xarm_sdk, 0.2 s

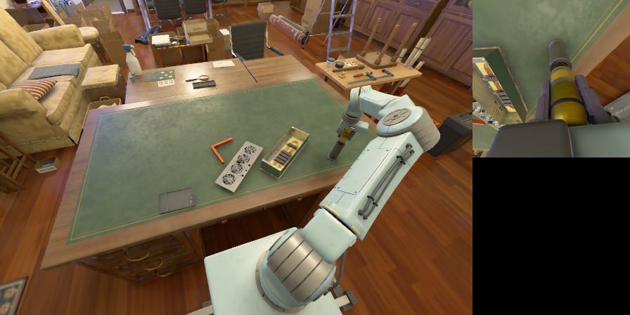R 489 -501 915, 0 -1 -100, -73 -68 1, 32. Base. Camera 13 161 1525, 62 -20 -76, -30 -95 0
arm.set_servo_cartesian([489.4, -501.3, 915.1, 179.5, -0.2, -47.0])
arm.set_gripper_position(383)
base.move(0.0, 0.0, 0.0)

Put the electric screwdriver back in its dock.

arm.set_servo_cartesian([490.3, -501.6, 912.1, 179.5, -0.1, -47.0])
arm.set_gripper_position(1)
base.move(0.0, -0.1, 0.0)
